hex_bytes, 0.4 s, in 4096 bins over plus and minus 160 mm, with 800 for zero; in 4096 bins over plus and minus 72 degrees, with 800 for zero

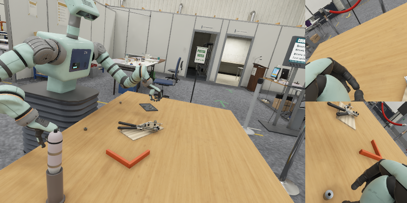R -321 386 546, -2 100 6, 96 0 28, 13, tips 13 21 104, 13 58 105, 5 36 62. L 62 323 1016, 7 97 -22, -95 0 -32, 0, tips 15 -32 90, 15 -47 91, 6 -37 62. Base. Camera 449, 4 30 95, 99 -14 0

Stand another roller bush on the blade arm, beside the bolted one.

7E98037E58007AF802D4F800800800800800800800800800800800800800800800FFF800800800800800800800800800800800800
